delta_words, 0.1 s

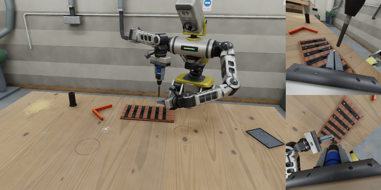R 96 386 1126, 0 100 0, -70 0 71, 32. L 100 532 1113, -66 32 68, 72 0 70, 2. Base. Camera 623, 0 40 91, 100 -1 0

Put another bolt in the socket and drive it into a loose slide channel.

R right 0 tipaway 0 close 10 L right 0 close 1 B500500500
